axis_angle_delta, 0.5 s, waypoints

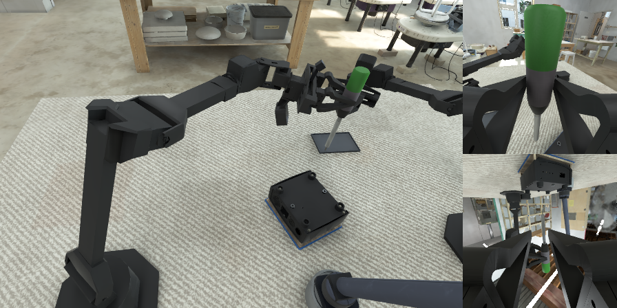R 436 -166 180, -76 64 -11, -65 -76 1, 22. L 309 -70 310, -36 -92 -15, -93 37 0, 32. Camera -121 261 625, 67 -13 -73, -14 -99 5

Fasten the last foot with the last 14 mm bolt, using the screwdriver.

right position: 1.3 -1.2 0.3; rotation: 0.84 0.35 0.41 1.0; gripper: 2.2
left position: -6.7 3.8 -1.6; rotation: -0.02 0.02 -1.00 16.1; gripper: 2.7
